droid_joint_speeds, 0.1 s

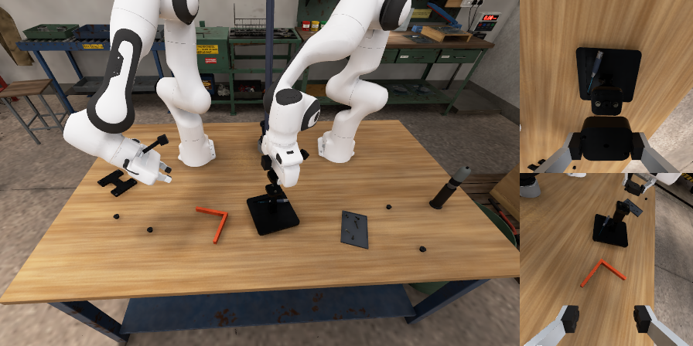R joints -37 -12 16 150 50 74 14, 427 -366 239, 0 75 -66, 91 27 31, 60. L joints 40 3 5 134 3 41 -29, 424 -11 220, 0 -6 -100, 95 31 -2, 48. Camera 991 -105 770, -72 5 -69, 6 100 1

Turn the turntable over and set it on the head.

[-0.17, 0.03, -0.14, 0.08, -0.50, -0.34, -0.40, 0.26, 0.02, 0.09, 0.01, -0.09, -0.13, 0.12, 0.02, 0.47]
